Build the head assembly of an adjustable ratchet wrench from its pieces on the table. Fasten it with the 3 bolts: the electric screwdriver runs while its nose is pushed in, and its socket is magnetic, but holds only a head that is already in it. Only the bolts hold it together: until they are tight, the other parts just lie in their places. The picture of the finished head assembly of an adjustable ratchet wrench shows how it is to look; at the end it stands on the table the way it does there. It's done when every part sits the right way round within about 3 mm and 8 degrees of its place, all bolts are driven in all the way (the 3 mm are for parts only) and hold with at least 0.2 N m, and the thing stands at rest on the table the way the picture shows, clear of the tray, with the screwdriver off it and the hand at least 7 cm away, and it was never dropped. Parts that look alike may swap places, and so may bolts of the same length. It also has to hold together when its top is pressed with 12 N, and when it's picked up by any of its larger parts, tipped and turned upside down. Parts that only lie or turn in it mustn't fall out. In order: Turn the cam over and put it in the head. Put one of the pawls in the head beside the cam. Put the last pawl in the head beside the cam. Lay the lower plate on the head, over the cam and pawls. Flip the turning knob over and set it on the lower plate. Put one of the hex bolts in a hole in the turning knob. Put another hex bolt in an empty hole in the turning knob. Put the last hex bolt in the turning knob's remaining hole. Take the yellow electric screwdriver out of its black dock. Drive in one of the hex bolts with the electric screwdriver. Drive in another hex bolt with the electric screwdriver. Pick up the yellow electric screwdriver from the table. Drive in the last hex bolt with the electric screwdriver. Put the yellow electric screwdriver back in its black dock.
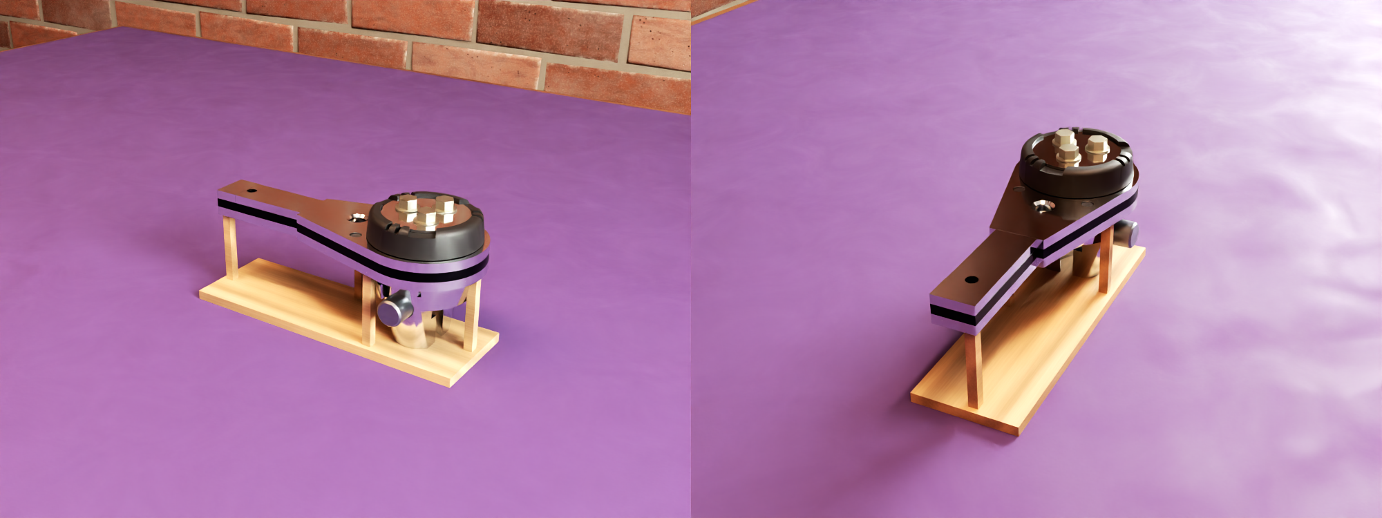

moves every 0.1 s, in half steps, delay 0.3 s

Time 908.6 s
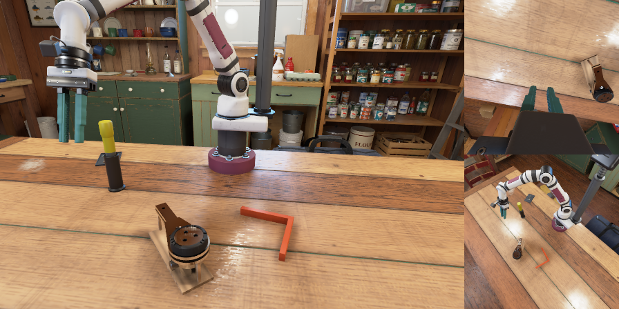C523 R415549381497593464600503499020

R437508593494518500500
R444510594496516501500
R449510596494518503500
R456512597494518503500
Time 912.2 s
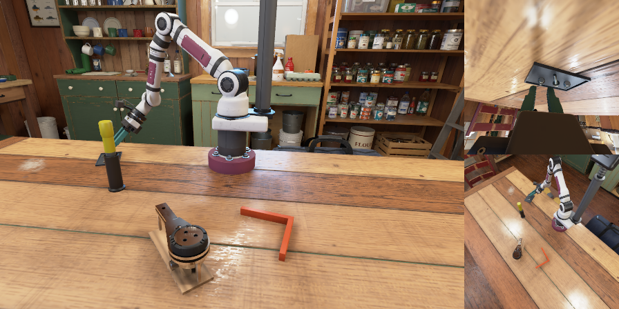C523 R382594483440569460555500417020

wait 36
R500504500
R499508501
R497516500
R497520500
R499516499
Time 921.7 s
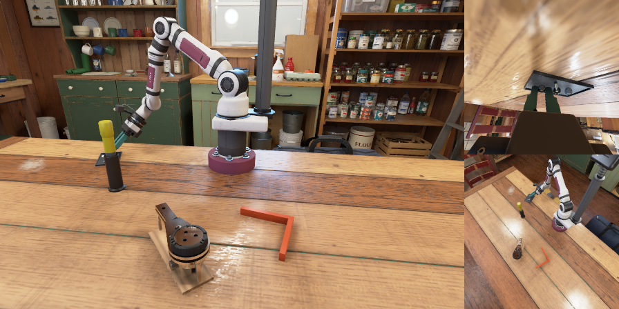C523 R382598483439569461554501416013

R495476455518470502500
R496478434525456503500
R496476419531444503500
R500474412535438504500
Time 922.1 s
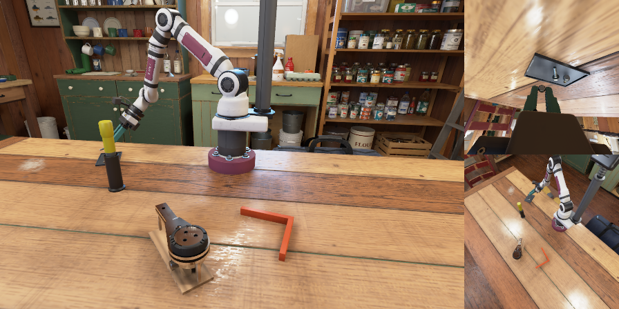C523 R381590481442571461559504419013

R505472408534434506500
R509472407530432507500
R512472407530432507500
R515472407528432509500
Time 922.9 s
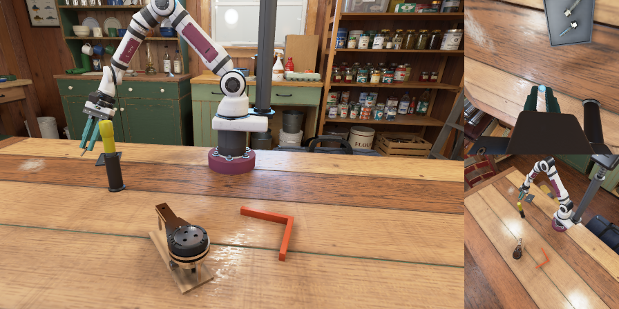C523 R382579445471587461595532502013

R533478411515428513500
R536480411513428513500
R540482413510428513500
R544484414508428514500
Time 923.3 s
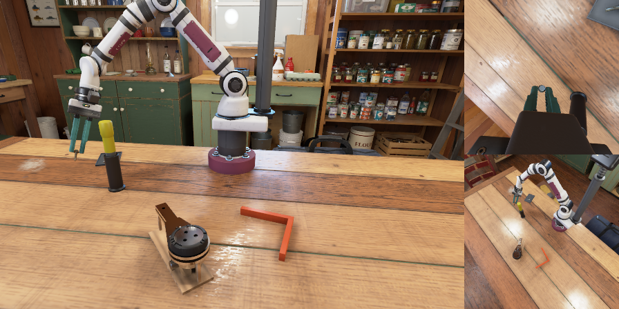C523 R387574426483592464576536554013

R547486414506428514500
R551488415503428514500
R557488418500426514500
R560490421497426514500
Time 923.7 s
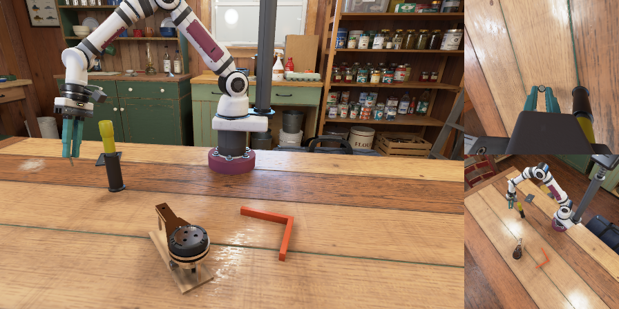C523 R395570407492594466534534588013

R563492424497428514500
R567494425494428514500
R570494428491428514500
R572496431490428513500
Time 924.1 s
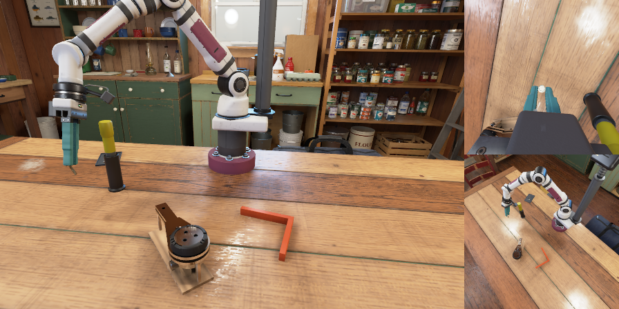C523 R407568389499594466480533592013

R575498434489428514500
R581502437486428514500
R584502440484428513500
R587502442483428511500
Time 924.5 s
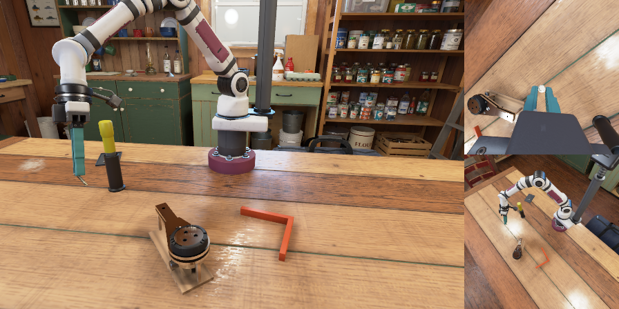C523 R419566376505593465438531572013

R588502444482428513500
R591504447480428511500
R592504451479430510500
R595506457477430508500
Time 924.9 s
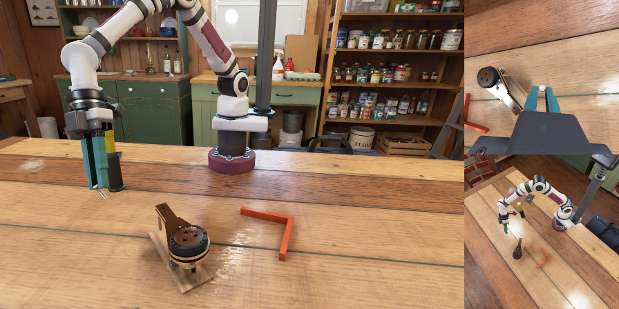C523 R438567361516591462406526522013

R598506462475430508500
R593506469473434507500
R589506474475440506500
R571506481482454504500
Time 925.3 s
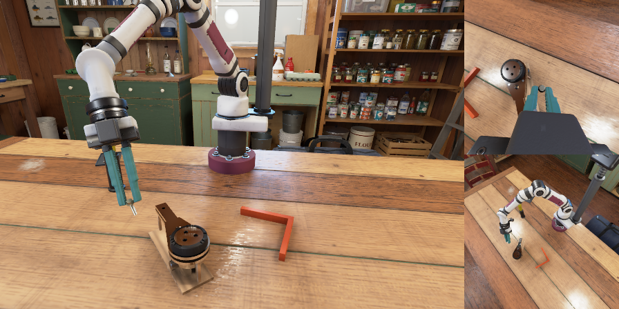C523 R458568350528588461407516468013

R547504490487468501500
R525510494492482500500
R510522499
R503520500
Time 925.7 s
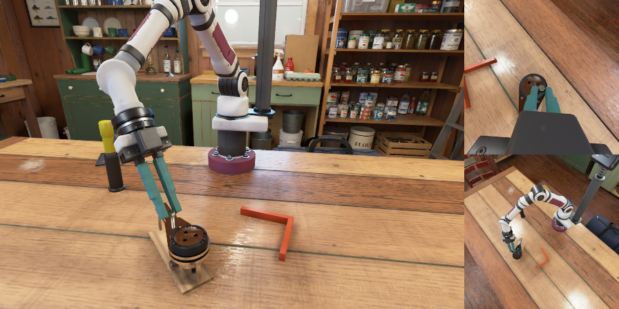C523 R476569344540584462428502430013

R500510500
hold
hold
hold
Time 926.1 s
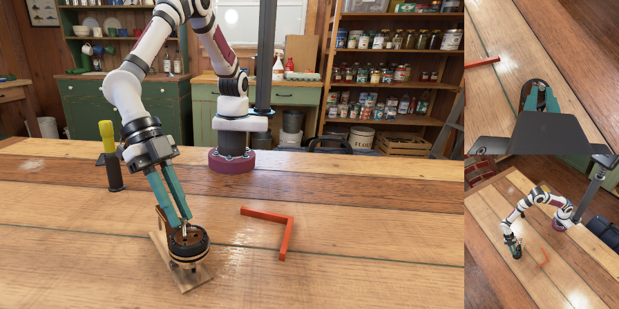C523 R479572344543582463434500425013

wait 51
R501504499499500501500
R501508499
R501506499499500501500
R500504500
R500504500
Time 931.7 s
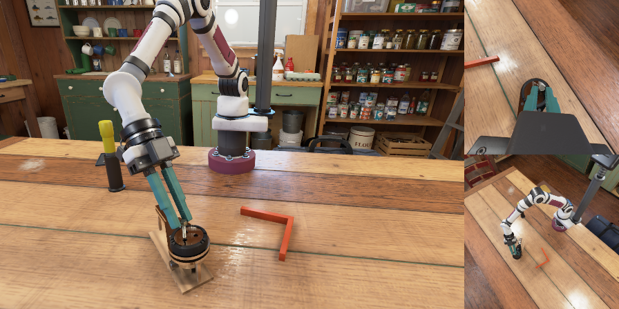C523 R479573343542582462434499425013

R500504500
hold
R500502500
hold
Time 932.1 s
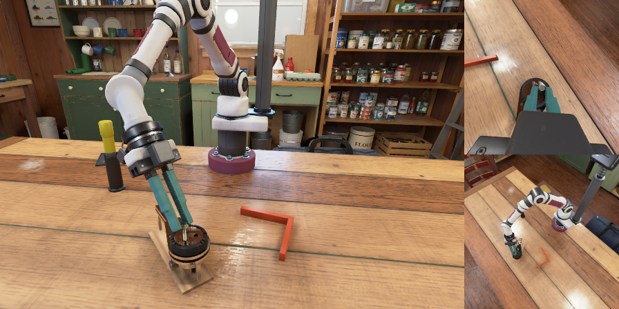C523 R480574343542582462434498425013

hold
hold
hold
hold
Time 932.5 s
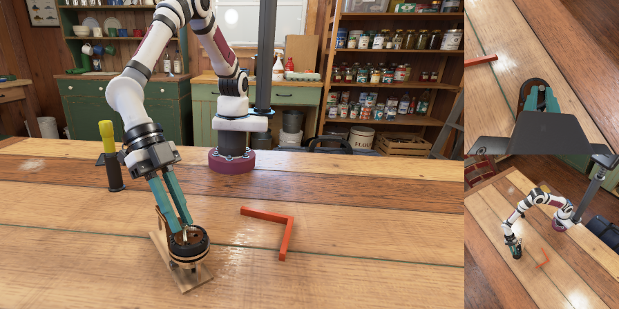C523 R480574343542582462434498425013

R500502500
R500504500
R500506500
R500510500
R500512500
R500510500
R500508500
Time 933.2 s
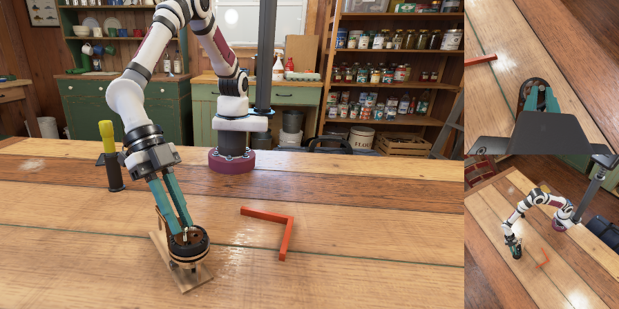C523 R480575343542582462434498425013

R500506500
R500504500
hold
hold
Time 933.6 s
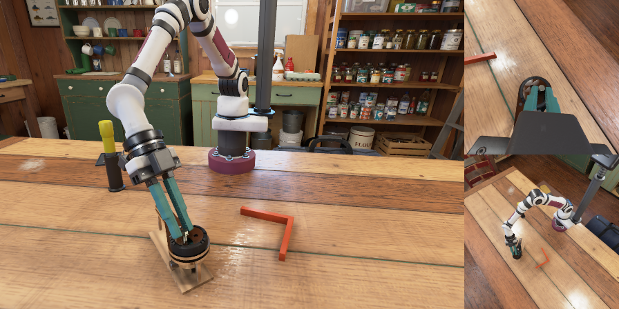C523 R480577343542582462434498425013

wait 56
R500500500500500500515
R500500500500500500506
hold
hold
hold
hold
hold
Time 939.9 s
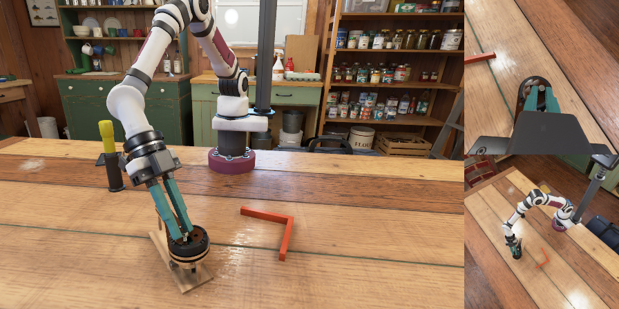C523 R480578343542582462434498425013

hold
R500492500
R500478500
R499468501500502500500
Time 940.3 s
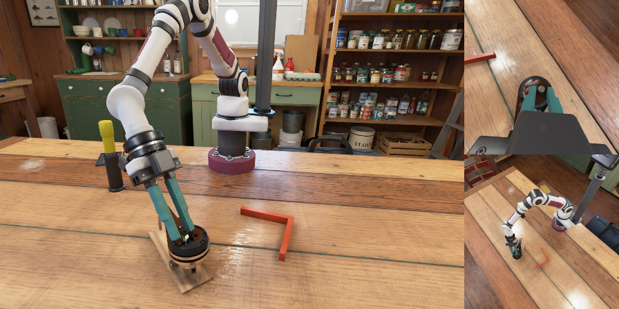C523 R480578343542582462434498425019

R499468507501504499500
R493474521507514496500
R487484538513528493500
R480492556517542492500
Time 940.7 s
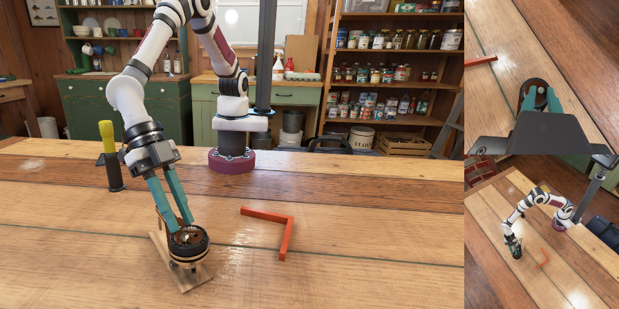C523 R479573344541582461433498425019

R476494572523554489500
R473494580526562486492
R471494582527564485500
R470494580526564483500
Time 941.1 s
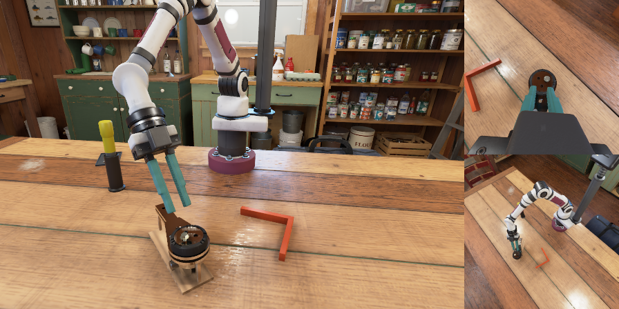C523 R476570353536584459418508444019

R470494580524566485500
R469496579524566485500
R467498578523566483500
R464500575521566485500
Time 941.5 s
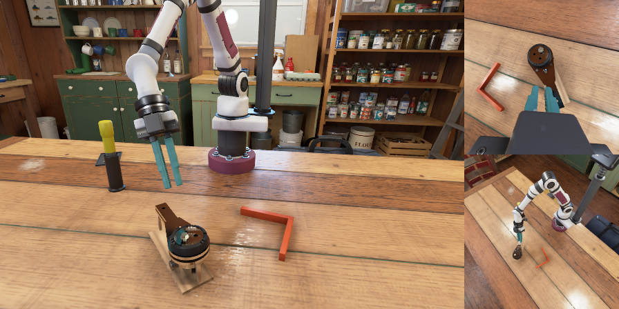C523 R470568370527587459404525490011

R463500573521568485500
R461500572520568483500
R461502572520568483500
R460506571518568485500
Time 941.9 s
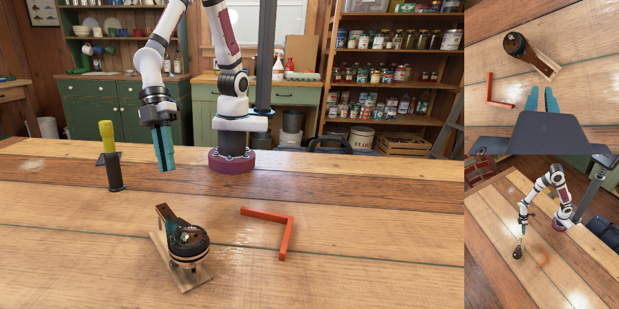C523 R463567386518590460415534540011

R457508571517570486500
R456508569517570486500
R454508568516570485500
R452510565514570486500
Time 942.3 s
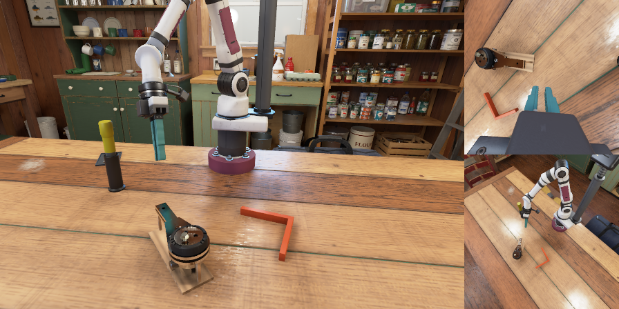C523 R455568401510593464450536579011

R450512563514572486500
R449514562514572486500
R447516561514572489500
R447518561514572489500
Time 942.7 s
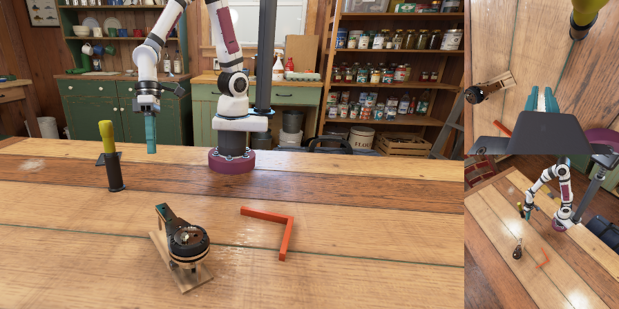C523 R445569415504595469500531595011

R446518562511572489500
R443520562511572489500
R442524561510572490500
R439524558510572490500
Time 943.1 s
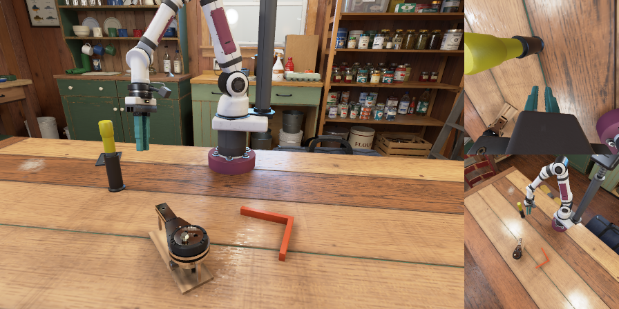C523 R435573428500597476551521584011

R437524559511572492500
R436526560511574492500
R433526558510574493500
R430528558509574494500
